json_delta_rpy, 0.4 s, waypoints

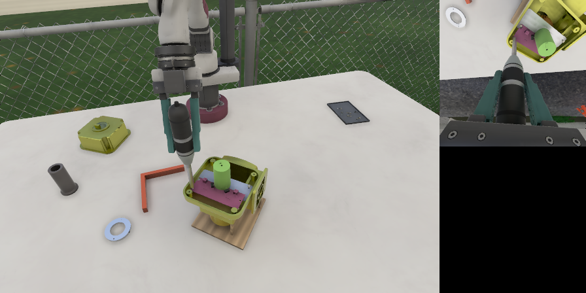R 506 -123 263, 42 -8 -91, 22 98 2, 36. Camera 866 -125 561, -74 15 -65, 22 97 -4

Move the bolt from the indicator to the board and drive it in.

{"arm": {"position": {"x": 0.1, "y": 0.0, "z": -4.1}, "rotation": {"roll": 0.0, "pitch": 0.0, "yaw": 0.1}, "grip": 0.00}}
